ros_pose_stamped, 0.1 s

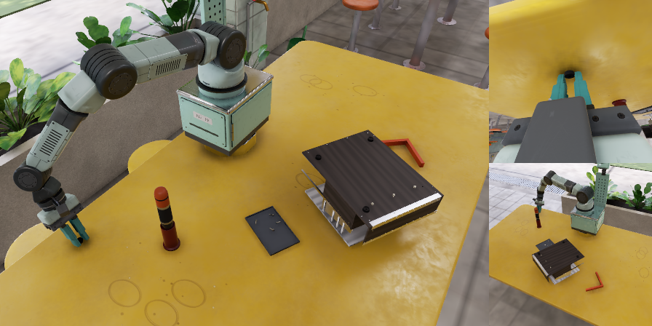R -71 -604 20, 40 0 -92, 1 100 0, 17. Camera 673 -879 911, -42 60 -68, 82 57 0
pose: {position: {x: -0.0710, y: -0.6040, z: 0.0203}, orientation: {x: 0.003, y: 0.979, z: 0.000, w: 0.203}}
gripper: {position: 0.0170}

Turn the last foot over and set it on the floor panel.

pose: {position: {x: -0.0679, y: -0.6045, z: 0.0199}, orientation: {x: 0.004, y: 0.993, z: 0.003, w: 0.118}}
gripper: {position: 0.0145}
